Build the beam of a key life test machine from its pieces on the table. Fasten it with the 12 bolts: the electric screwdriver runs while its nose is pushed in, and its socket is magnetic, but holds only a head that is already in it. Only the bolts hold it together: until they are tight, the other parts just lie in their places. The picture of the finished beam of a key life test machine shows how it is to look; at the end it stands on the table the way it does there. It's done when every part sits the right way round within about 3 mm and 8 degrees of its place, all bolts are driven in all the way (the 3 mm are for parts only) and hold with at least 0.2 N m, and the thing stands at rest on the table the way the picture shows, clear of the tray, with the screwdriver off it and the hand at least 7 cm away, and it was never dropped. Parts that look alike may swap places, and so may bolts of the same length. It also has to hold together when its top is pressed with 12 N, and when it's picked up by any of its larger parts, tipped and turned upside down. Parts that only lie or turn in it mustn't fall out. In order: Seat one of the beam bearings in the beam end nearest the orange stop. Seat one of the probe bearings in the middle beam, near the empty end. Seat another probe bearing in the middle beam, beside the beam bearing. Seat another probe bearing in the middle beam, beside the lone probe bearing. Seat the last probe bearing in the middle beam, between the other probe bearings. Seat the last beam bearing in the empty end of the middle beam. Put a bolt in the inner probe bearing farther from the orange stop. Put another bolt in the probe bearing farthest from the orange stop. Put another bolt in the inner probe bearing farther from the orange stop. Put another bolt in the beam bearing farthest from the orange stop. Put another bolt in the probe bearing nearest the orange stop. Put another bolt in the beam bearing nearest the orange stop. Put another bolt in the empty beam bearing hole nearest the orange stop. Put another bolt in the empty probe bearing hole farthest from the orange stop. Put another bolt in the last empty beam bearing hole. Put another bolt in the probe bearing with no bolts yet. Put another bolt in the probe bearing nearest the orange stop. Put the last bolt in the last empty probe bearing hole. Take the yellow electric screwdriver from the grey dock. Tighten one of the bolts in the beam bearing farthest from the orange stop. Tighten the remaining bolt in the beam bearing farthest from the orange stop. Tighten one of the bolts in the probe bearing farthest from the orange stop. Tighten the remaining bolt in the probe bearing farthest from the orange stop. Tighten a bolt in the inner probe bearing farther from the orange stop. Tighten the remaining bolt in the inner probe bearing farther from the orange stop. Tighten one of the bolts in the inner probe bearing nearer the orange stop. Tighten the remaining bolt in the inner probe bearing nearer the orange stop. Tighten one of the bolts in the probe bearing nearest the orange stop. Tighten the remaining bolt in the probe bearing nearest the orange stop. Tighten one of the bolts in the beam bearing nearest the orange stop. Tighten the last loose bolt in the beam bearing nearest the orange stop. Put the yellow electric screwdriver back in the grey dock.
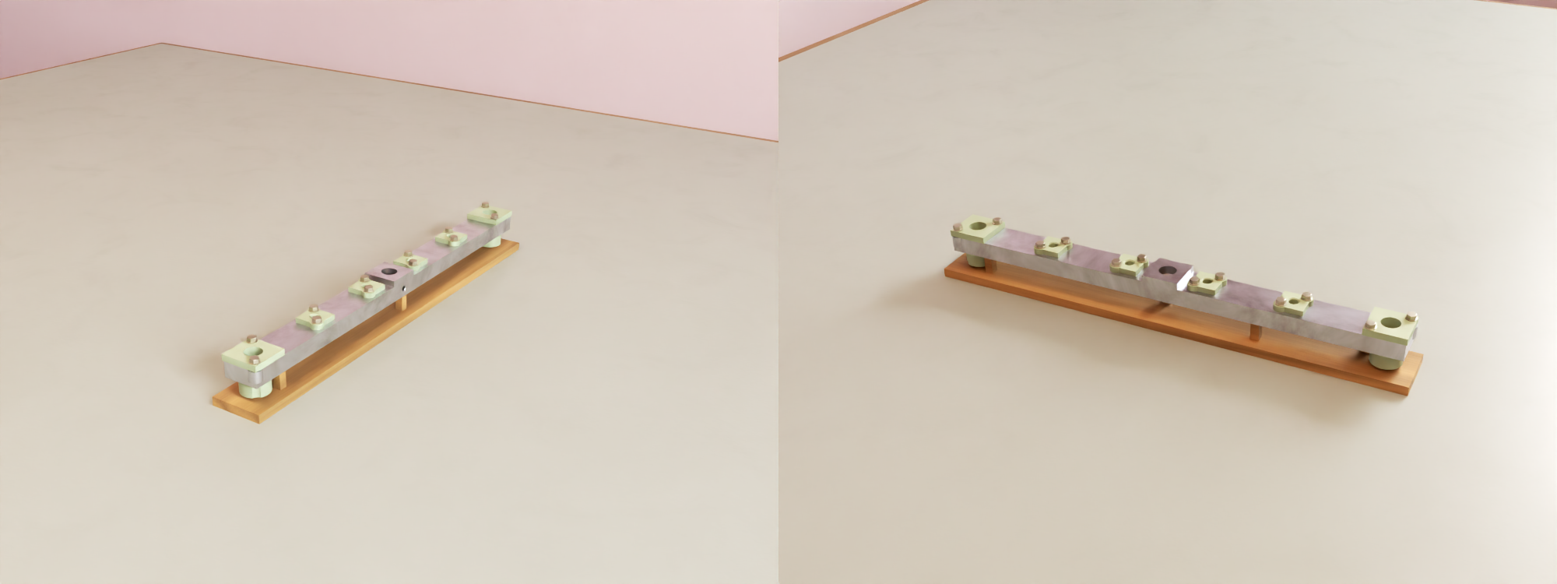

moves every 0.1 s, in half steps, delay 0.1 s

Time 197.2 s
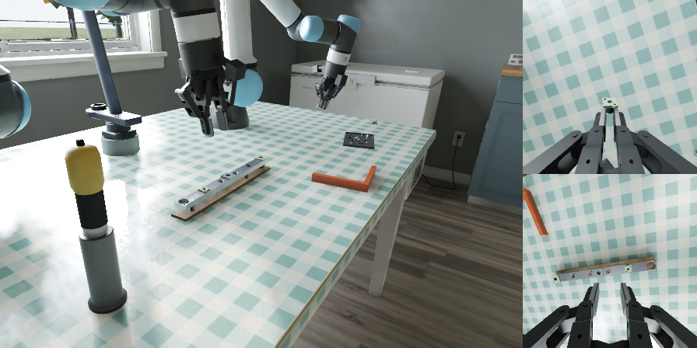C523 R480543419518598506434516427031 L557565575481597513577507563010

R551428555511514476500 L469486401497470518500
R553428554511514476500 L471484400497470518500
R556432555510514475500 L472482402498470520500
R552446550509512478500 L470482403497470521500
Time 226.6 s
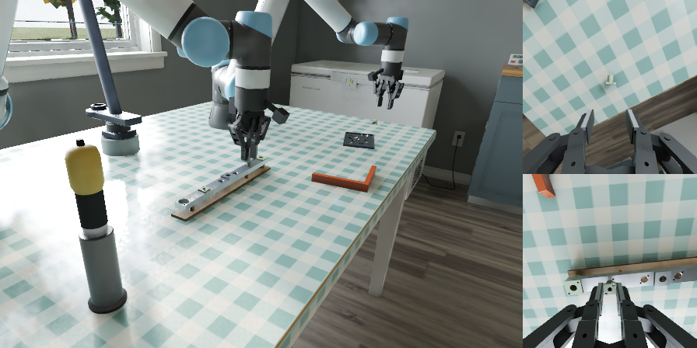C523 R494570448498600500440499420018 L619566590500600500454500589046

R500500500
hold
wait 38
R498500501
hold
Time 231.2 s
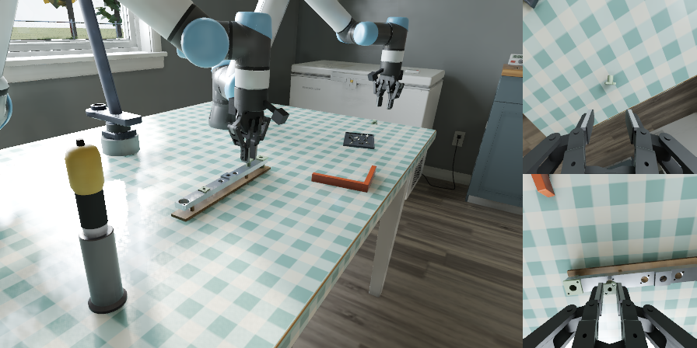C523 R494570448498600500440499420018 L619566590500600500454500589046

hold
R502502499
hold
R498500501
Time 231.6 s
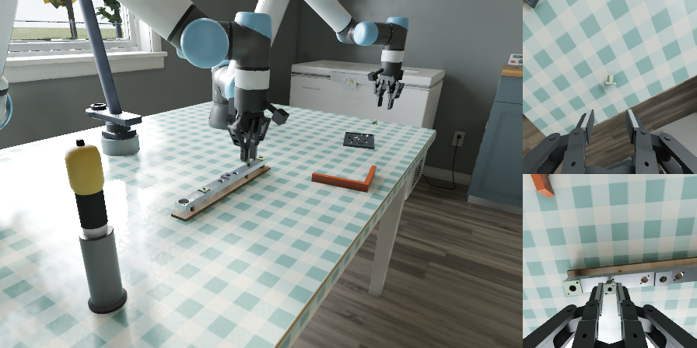C523 R494570448498600500440499420018 L619566590500600500454500589046

R498500501
hold
R500504500
R500506500
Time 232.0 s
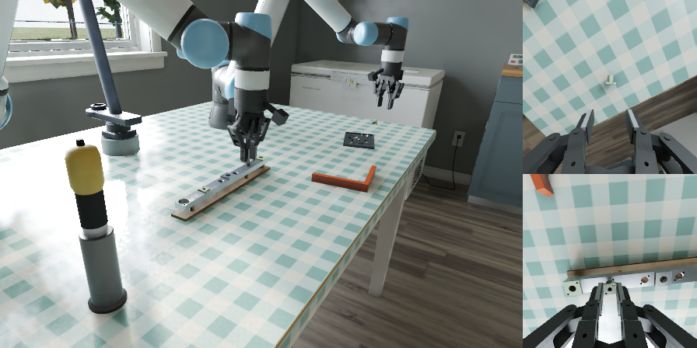C523 R494570448498600500440499420018 L619566590500600500454500589046

R500508500
R500510500
R500508500
R500506500
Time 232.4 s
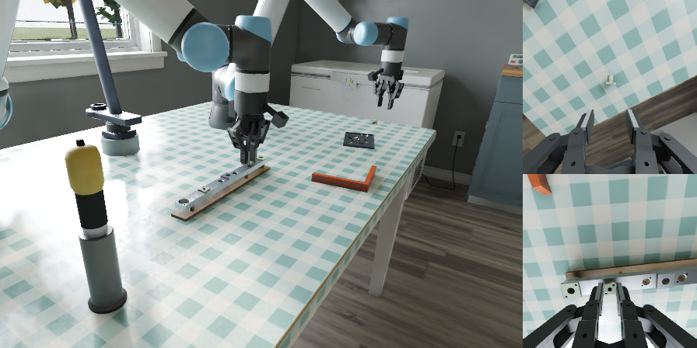C523 R494572448498600500440499420018 L619566590500600500454500589046

R500504500
R501504502
R501504502
R500504500
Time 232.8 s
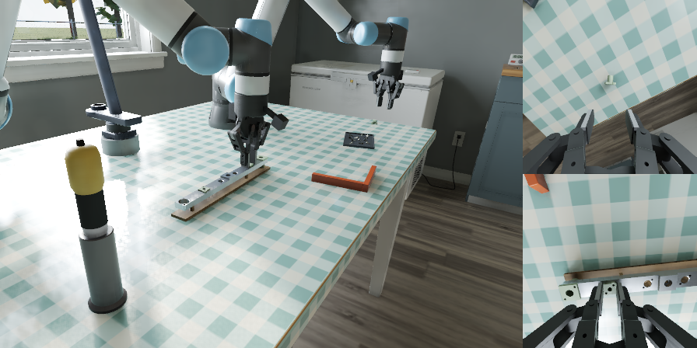C523 R494573448498600500440499420018 L619566590500600500454500589046

hold
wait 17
R500502500
R500500500
R500498500500500500514
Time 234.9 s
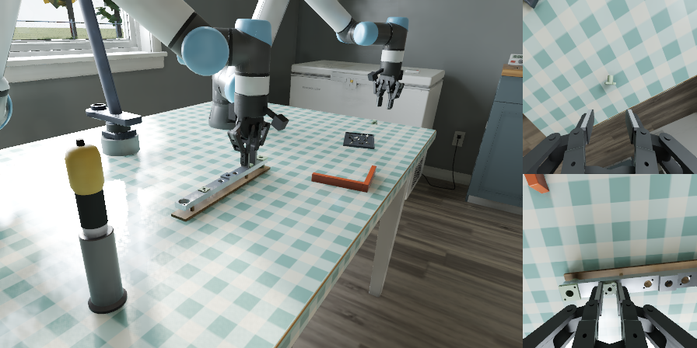C523 R494573448498600500440499420018 L619566590500600500454500589046

hold
R500498500500500500497
hold
hold
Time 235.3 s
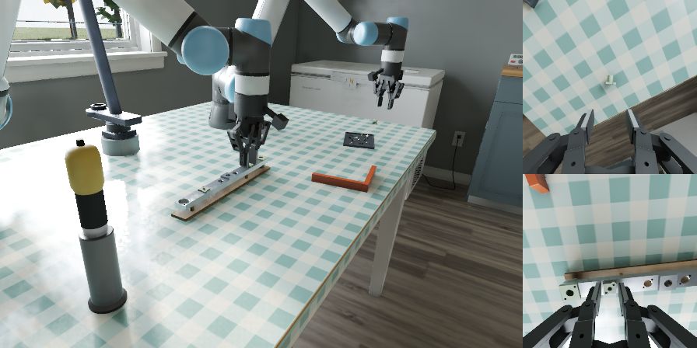C523 R494573448498600500440499420026 L619566590500600500454500589046

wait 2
R500498500
R500492500
R503480501
R503470501
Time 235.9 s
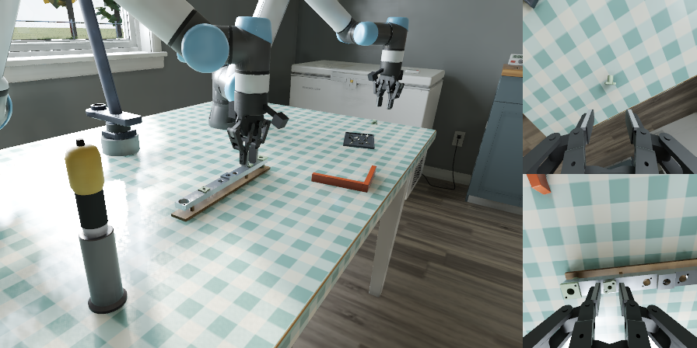C523 R494572448498600500440499420026 L619566590500600500454500589046

R502476499
R500486500
hold
hold
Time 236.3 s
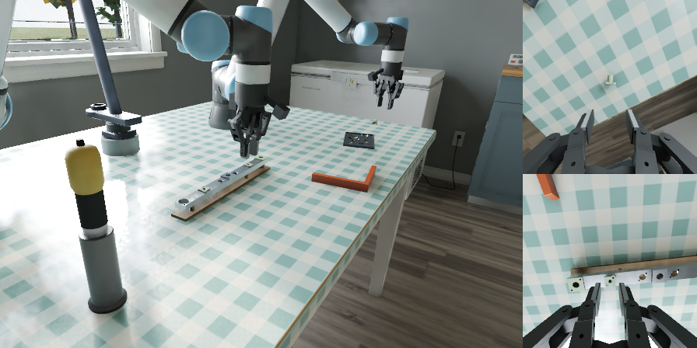C523 R494567448498600500440499420026 L619566590500600500454500589046

hold
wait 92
L499500498500500500486
L487504494502500496500
L474508488505502490490
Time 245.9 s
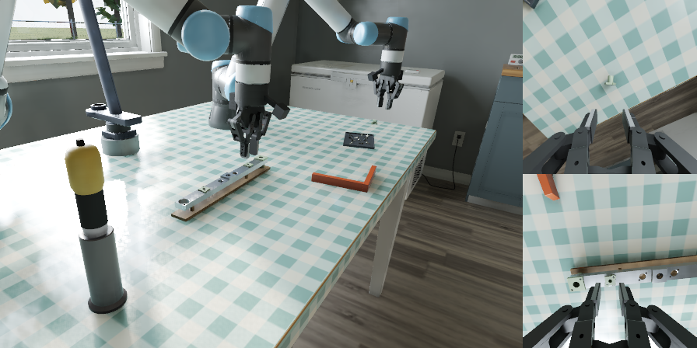C523 R494567448498600500440499420026 L618566589501600501454500589032

L458514479508504483500
L448520474509504480500
L456528478508502483500
L473532486505502490500
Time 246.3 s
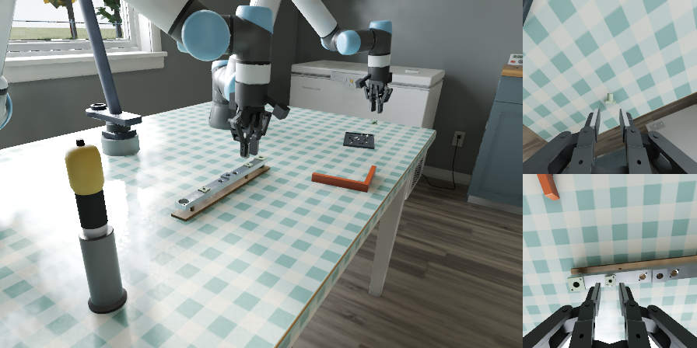C523 R494567448498600500440499420026 L609569585513599506457500590028

L487530494
L497522499
L500514500
L500504500
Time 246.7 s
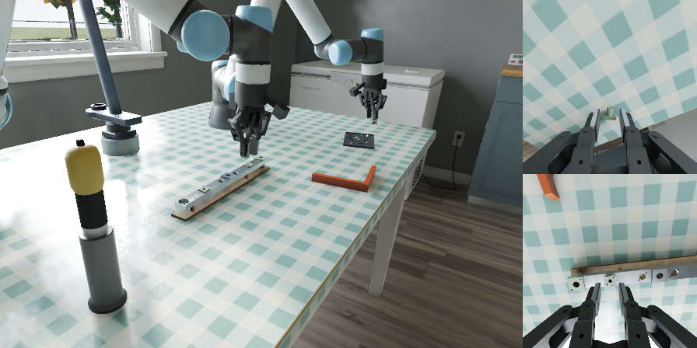C523 R494567448498600500440499420026 L607575584516598507457500590028

hold
hold
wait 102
L500504500500502500500
L502510499500504500500
